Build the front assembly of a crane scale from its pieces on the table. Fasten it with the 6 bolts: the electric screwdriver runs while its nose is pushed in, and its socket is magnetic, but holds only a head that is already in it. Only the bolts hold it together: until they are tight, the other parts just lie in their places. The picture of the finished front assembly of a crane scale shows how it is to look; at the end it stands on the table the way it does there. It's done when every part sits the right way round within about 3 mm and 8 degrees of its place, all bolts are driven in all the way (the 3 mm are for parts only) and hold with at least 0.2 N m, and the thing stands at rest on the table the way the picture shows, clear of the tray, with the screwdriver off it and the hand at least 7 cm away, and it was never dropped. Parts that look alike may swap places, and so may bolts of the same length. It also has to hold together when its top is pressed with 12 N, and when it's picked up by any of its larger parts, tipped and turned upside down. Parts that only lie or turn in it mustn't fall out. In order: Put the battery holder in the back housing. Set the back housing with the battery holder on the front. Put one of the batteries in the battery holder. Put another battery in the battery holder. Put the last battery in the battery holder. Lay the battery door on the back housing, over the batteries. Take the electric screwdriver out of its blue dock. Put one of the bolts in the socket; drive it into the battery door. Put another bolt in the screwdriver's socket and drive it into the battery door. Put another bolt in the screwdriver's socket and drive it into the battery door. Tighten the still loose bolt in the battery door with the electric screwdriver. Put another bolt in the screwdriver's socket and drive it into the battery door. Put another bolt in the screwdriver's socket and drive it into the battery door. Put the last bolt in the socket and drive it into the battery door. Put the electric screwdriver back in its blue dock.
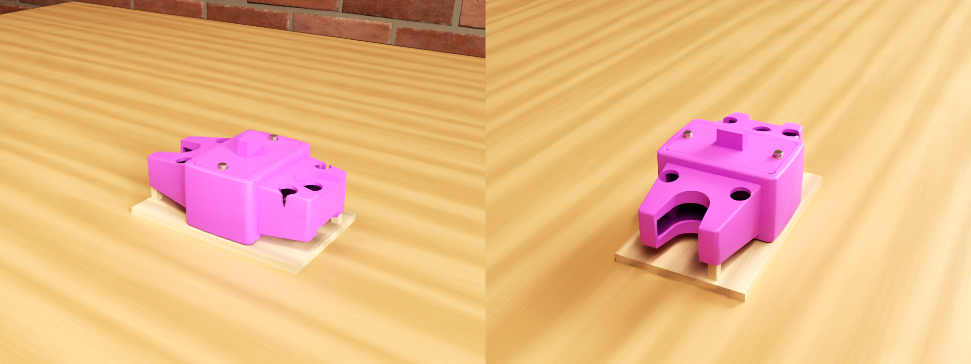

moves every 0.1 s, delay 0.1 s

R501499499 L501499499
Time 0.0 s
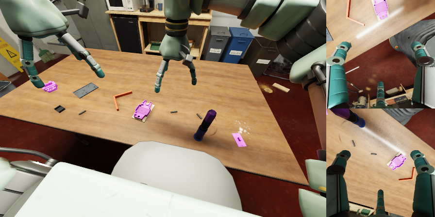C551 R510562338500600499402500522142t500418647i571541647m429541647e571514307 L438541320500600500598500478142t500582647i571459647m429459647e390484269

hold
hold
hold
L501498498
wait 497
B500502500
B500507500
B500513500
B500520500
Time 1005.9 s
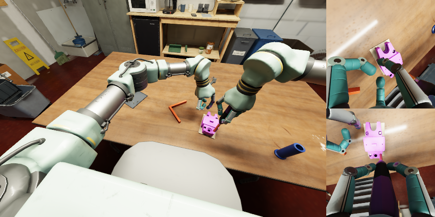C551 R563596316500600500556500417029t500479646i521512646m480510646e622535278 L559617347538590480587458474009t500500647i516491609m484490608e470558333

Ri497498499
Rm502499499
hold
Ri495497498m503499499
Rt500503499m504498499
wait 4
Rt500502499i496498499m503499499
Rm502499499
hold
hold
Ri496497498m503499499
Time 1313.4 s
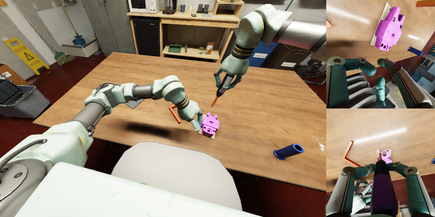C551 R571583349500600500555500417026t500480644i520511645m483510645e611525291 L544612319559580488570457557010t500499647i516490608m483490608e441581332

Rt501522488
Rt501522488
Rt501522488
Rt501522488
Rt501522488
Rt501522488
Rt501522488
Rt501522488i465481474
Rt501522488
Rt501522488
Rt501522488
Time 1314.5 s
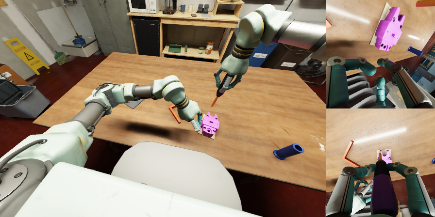C551 R571583349500600500555500417026t500480644i519512645m482510645e611525291 L544612319559580488570457557010t500499647i516490608m483490608e441581332

Rt501522488
Rt501522488
Rt501522488m531487480
Rt501522488
Rt501522488
Rt501522488
Rt501522488
Rt501522488
Rt501522488
Rt501521488
Rt501521488
Rt501521488
Rt501521488i465481473
Rt501521488m530487480
Rt501521488
Rt501521488
Rt501521488
Rt501521488
Rt501521488
Rt501521488
Rt501521488
Rt501521488
Rt501521488
Rt501521488
Rt501521488
Rt501521489
Rt501521489
Rt501521489
Rt501521489
Rt501521489
Rt502521489
Rt502521489m530488481
Rt502521489
Rt502521489
Rt502521489
Rt502521489
Rt502521489
Rt502521489
Rt502521489
Rt502521489
Rt502521489
Rt502521489
Rt502521489
Rt502521489
Rt502521489
Rt502521489i464481473
Rt502521489
Rt502521489
Rt502521489
Rt502520489i465481473
Rt502520489
Rt502520489
Rt502520489i464481472
Rt502520489
Rt502520489
Rt502520489i465481473
Rt502520489
Rt502520489
Rt502520489
Rt502520489
Rt502520489m530489481
Rt502520489
Rt502520489
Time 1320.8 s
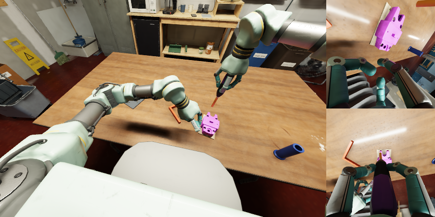C551 R571583349500600500555500417026t500480644i519512645m482510645e611525291 L544612319559580488570457557010t500499647i516490608m483490608e441581332

Rt502520490
Rt502520490
Rt502520490
Rt502520489
Rt502520489i464481472
Rt502520489m529489482
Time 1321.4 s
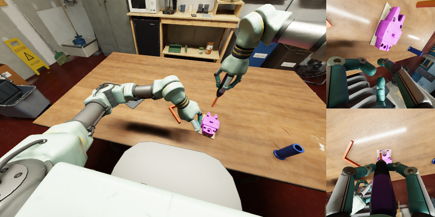C551 R571583349500600500555500417026t500480645i519512645m482510645e611525291 L544612319559580488570457557010t500499647i516490608m483490608e441581332

Rt502520490
Rt502520489i465481473
Rt502520489
Rt502520490
Rt502520489i464481472
Rt502520489
Rt502520489
Rt502520489i465481473
Rt502520489
Rt502520489
Rt502520489i464481472
Rt502520489
Rt502520489
Rt502520489i465481473
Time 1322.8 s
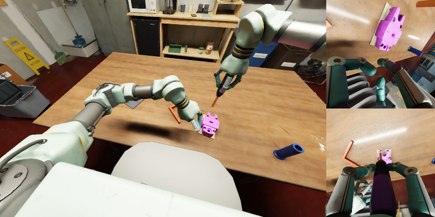C551 R571583349500600500555500417026t500480645i519512645m482510645e611525291 L544612319559580488570457557010t500499647i516490608m483490608e441581332

Rt502520490
Rt502520489
Rt502520489i464481472
Rt502520489
Rt502520489
Rt502520490i465481473
Rt502520490
Rt502520489
Rt502520489i464481472
Rt502520489
Rt502520489
Rt502520490
Rt502520490
Rt502520490
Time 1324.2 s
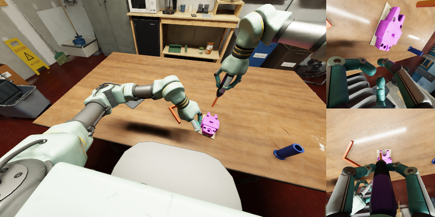C551 R571583349500600500555500417026t500480645i519512645m482510645e611525291 L544612319559580488570457557010t500499647i516490608m483490608e441581332

Rt502520490
Rt502520490
Rt502520490
Rt502520489
Rt502520489
Rt502520490m529490483
Rt502520490
Rt502520490
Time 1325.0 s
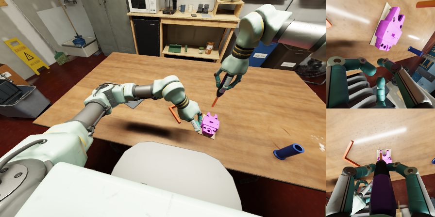C551 R571583349500600500555500417026t500480645i519512645m482510645e611525291 L544612319559580488570457557010t500499647i516490608m483490608e441581332

Rt502520489
Rt502520489
Rt502520489
Rt502520489m529490482
Rt502520490i465481473
Rt502520490
Rt502520489
Rt502520489
Rt502520489
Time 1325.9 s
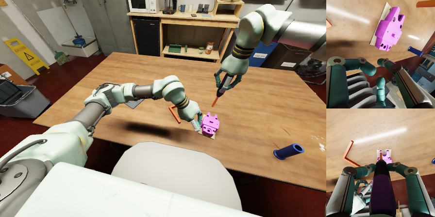C551 R571583349500600500555500417026t500480645i519512645m482511645e611525291 L544612319559580488570457557010t500499647i516490608m483490608e441581332

Rt502520489
Rt502519489
Rt502519489
Rt502519490
Rt502519490
Rt502519490
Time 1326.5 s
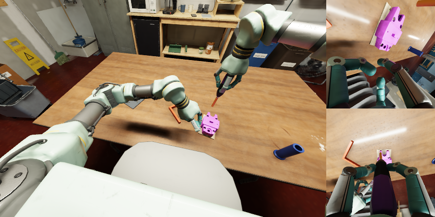C551 R571583349500600500555500417026t500480645i519512645m482511645e611525291 L544612319559580488570457557010t500499647i516490608m483490608e441581332

Rt502519490
Rt502519490
Rt502519490
Rt502519490m530490482
Rt502519490
Rt502519490
Rt502519490
Rt502519490
Rt502519490
Rt502519490
Rt502519490
Rt502519490
Rt502519490
Rt502519490
Rt502519490
Rt502519490
Rt502519490
R500502501t502519490
R500510505t502519490
R502519509t502519490
R503525512t502519490
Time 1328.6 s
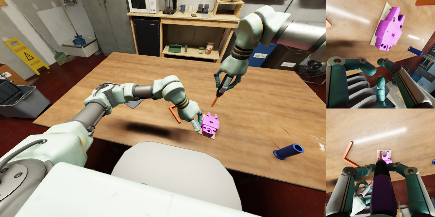C551 R571584350500600500555500417026t500480645i519512645m482511645e611526291 L544612319559580488570457557010t500499647i516490608m483490608e441581332

R503528510t502519490
R501529505t502519490
R500528501t502519490
R500526499t502519490
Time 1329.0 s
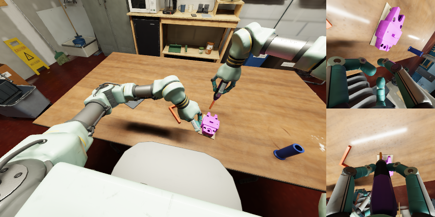C551 R572595354500600499555500417026t500480645i519512645m482511645e610532294 L544612319559580488570457557010t500499647i516490608m483490608e441581331

R500519499t502519490
R500509499t502519490
R499501499t502519490
Rt502519490
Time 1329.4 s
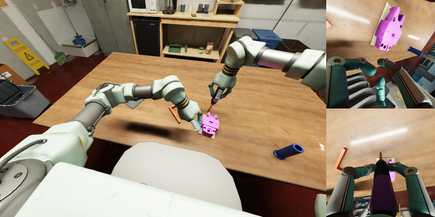C551 R568605354500600500556500417026t500480645i519512645m482511645e606539295 L540613318559580488570457557010t500499647i516490608m483490608e437583331

Rt502519490
Rt502519490
Rt502519490
Rt502519490
R499498499t502519490
R499500498t502519490m530491481
R499502498t502519490
R499503498t502519491i466481474
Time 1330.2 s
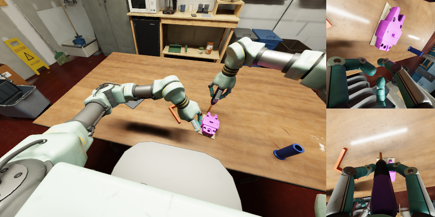C551 R572604354500600500555500417026t500480645i519512645m482511645e610538295 L544612319559580488570457557010t500499647i516490608m483490608e441581332

R499504498t502519491
R499505498t502519491
R499497499t502519490m529490482
R500497499t502519490
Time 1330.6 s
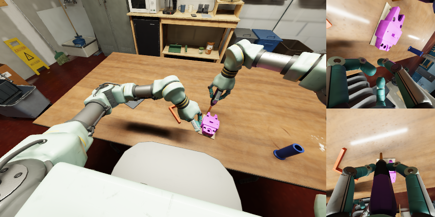C551 R572606354500600500555500417026t500480645i520511645m483511645e611539295 L544612319559580488570457557010t500499647i516490608m483490608e441581332

R500497499t502519490
Rt502519490
Rt502519490
Rt502519490
Rt502519490i465482474
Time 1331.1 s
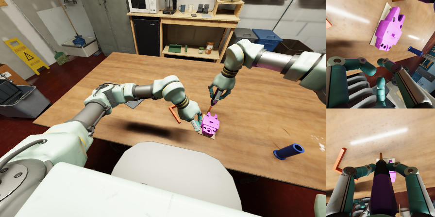C551 R572605354500600500555500417026t500480645i520511645m483511645e611538295 L544612318559580488570457557010t500499647i516490608m483490608e441581331

Rt502519490
Rt502519490
Rt502519490
Rt502519490
Rt502519490
Rt502519490
Rt502519490
Rt502519490
Rt502519490i465483475
Rt502519490
Rt502519490i465483474
Rt502519490
Rt502519490
Rt502517491i467483477m528491484
R499498498t502514493i471485481m525493487
R499500498t501510495i477489487m518493491
Rt501504498i490495496m508498497
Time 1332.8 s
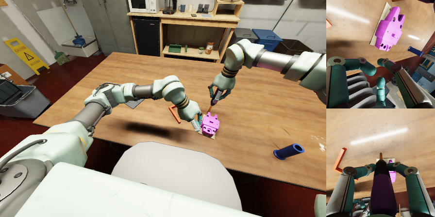C551 R572605354500600500555500417026t500480645i520512645m483511645e611538295 L544612319559580488570457557010t500499647i516490608m483490608e441581332

R500500499t500499500i500501500m500501500
Rt500499500i501501500m499501500
Rt500498500i501501500m499501500
hold
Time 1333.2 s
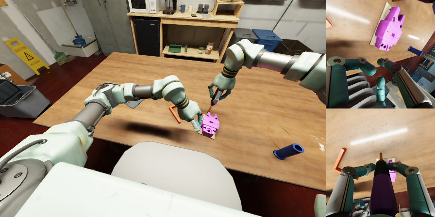C551 R572605354500600500555500417030t500478645i522513646m481512645e611538295 L544612319559580488570457557010t500499647i516490608m483490608e441581332

hold
R499499500m500501500
R500499500t500501500
R500501500
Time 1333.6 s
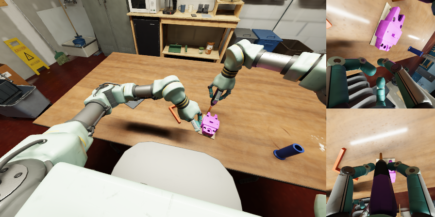C551 R572606354500600500555500417032t500477645i522513646m480512645e611539295 L544612319559580488570457557010t500499647i516490608m483490608e441581332

R500504499
R499506498
R499506498m501499500
R500503499
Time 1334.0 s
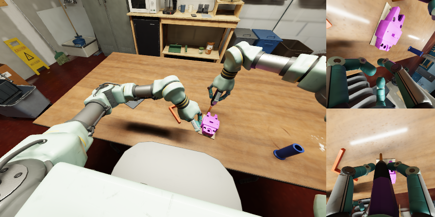C551 R572608354500600500555500417032t500478645i522513646m480513646e611540295 L544612319559580488570457557010t500499647i516490608m483490608e441581332

R500502499
R500501499t500500502i502501501m497500501
Rt500502501
hold
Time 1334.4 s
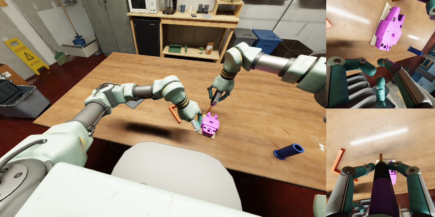C551 R572608354500600500555500417033t500477646i523513646m479512646e611540295 L544612319559580488570457557010t500499647i516490608m483490608e441581332

Rt500501500i499499500m502499500
Rt500507497i491494496m510495496
Rt500512495i484490493m517491493
R500499499t500515493i482490491m517490491
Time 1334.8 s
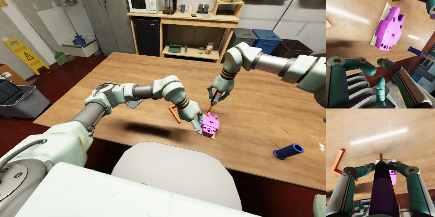C551 R572608354500600500556500417029t500479646i521512646m481511646e611540295 L544612319559580488570457557010t500499647i516490608m483490608e441581332

hold
Rt500513494i484491492
hold
Ri484490492
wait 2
Rm516492492
R499499498t500518491i479487488m521489488
R499496498t500526485i469481479m531483478
R499491498t500526484i469481477m531483477
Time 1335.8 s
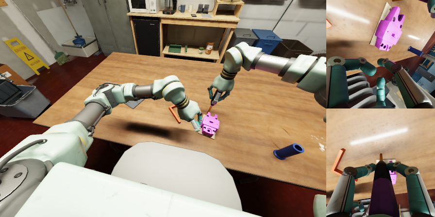C551 R572608354500600500556500417027t500480646i521512645m482510645e611540295 L544612319559580488570457557010t500499647i516490608m483490608e441581332

R499483498
R499473498i469481478
R499464496
R499459493t500525485
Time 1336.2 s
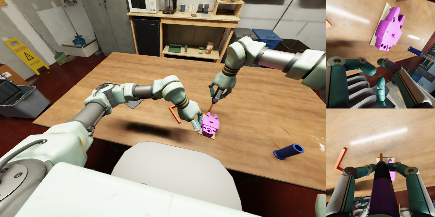C551 R568603353500600500556500417026t500481645i520512645m482509645e607538294 L540613318559580488570457557010t500499647i516490608m483490608e437583331

R497458488
R496461485
R496468486m531484477
R497477489i469480477
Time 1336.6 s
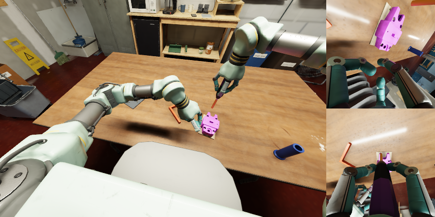C551 R572588350500600500555500417026t500481645i520512645m482509645e612528291 L544612318559580488570457557010t500499647i516490608m483490608e441581332

R498487494
hold
hold
Rm531485477
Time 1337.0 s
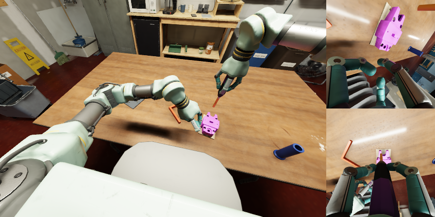C551 R571584348500600500555500417026t500481645i520512645m482509645e612525290 L544612319559580488570457557010t500499647i516490608m483490608e441581332

hold
hold
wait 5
Ri469479477
hold
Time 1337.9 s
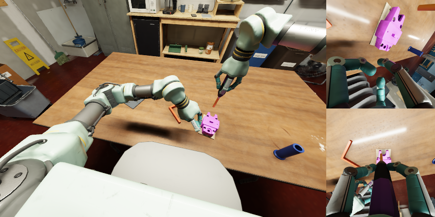C551 R567585348500600500556500417026t500481645i520512645m483509645e608526290 L540613318559580488570457557010t500499647i516490608m483490608e437583331

hold
Rm531485478
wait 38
Rm531486478
hold
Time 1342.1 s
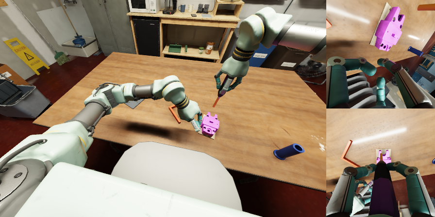C551 R567585348500600500556500417026t500481645i521511645m483510645e608526290 L540613318559580488570457557010t500499647i516490608m483490608e437583331

Rt501525486
Rt501525486m531485478
Rt501525486
Rt501525486
Ri468480476
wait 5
Rt501525485
Rt501525485
hold
Rt501525486
Rt501525486
Rt501525486
Rt501525486
Rt501525486
Rt501525486
Rt501525486
Rt501525486
Rt501525486
Rt501525486
Rt501525486
Rt501525486
Rt501525486m530485479
Rt501525486
Rt501525486
Rt501525486
Rt501525486
Rt501525486
Rt501525486
Rt501525486
Rt501525486i467480475
Rt501525486
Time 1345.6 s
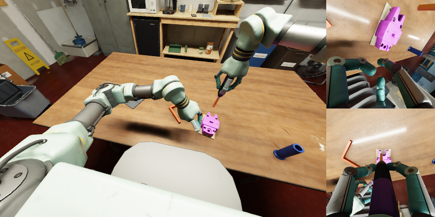C551 R567585348500600500556500417026t500481645i521511645m483510645e608526290 L540613318559580488570457557010t500499647i516490608m483490608e437583331

Rt501525486
Rt501525486
Rt501525486
Rt501525486
Rt501525486
Rt501525486i467479475
Rt501525486
Rt501525486
Rt501525486
Rt501525486
Rt501525486
Rt501525486
Rt501525486m530486479 Lt500501500
Rt501525486 Lt500509503i502499508m498499508
Rt501525485 Lt500533508i513492527m487493527
Rt501525485 Lt500559506i536479538m464479538
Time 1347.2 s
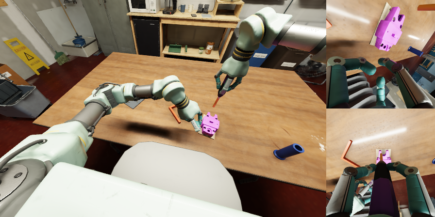C551 R567585348500600500556500417026t500481645i520512645m483510645e608526290 L540613318559580488570457557014t500504648i517490613m482490612e437583331

Rt501525485 Lt500567499i550471530m451471530
Rt501525486 Lt500547494i539478513m461477514
Rt501524486i467479474 Lt500529492i522488500
Rt501524486 Lt500512495i509495498m491495498
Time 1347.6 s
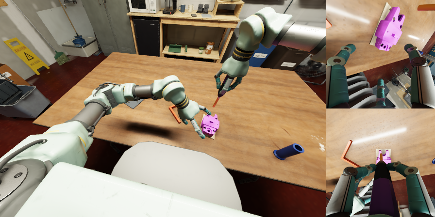C551 R567585348500600500556500417026t500481645i520512645m483510645e608526290 L540613318559580488570457557136t500576649i566462648m434461648e437583331

Rt501525485
Rt501525486
Rt501525486
Rt501524486
Rt501525486
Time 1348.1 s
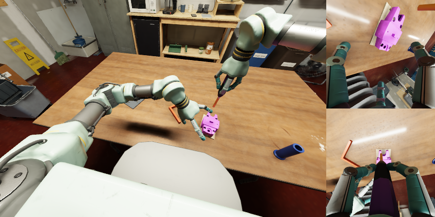C551 R567585348500600500556500417026t500481645i520512645m483510645e608526290 L540613318559580488570457557142t500582646i571459647m429459646e437583331

Rt501525486
Rt501525486
Rt501524486
Rt501524486 L496499501t500497501i497502501m503502501
Rt501525486m530486480 L491500505501500502500t500492502i491505503m509506503
Rt501525486 L481502511502501504500t500484504i480512506m520512506
Rt501525486 L470504517503502506500t500473505i466520505m535520505
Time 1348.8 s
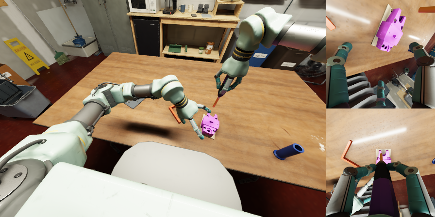C551 R567585348500600500556500417026t500481645i520512645m483510645e608526290 L538614320558581488570458557137t500577648i566462648m434462648e436582331

Rt501524486 L460505523503502507500t500475503i468519502m533519502
Rt501524486 L456504527503502509500t500475499i467519496m533519496
Rt501524486 L454502531503503510500t500489498i486508496m514508496
Rt501525486 L452501533504503510500t500514495i520488495m479488495
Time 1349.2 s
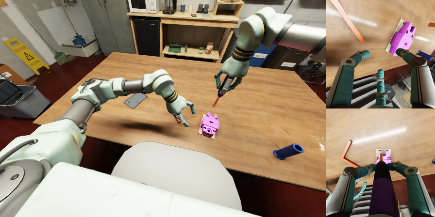C551 R571584348500600500555500417026t500481645i520512645m483510645e612525290 L528615329550586490576462553058t500546651i528484650m472484650e431576332

Rt501524486 L449501533504503510500i520488497m479488497
Rt501524486 L448500532504503510500t500508497
Rt501524486 L448501532504503511500t500489499i498501498m501501498
Rt501524486 L449501533504503511500t500493500m506503499
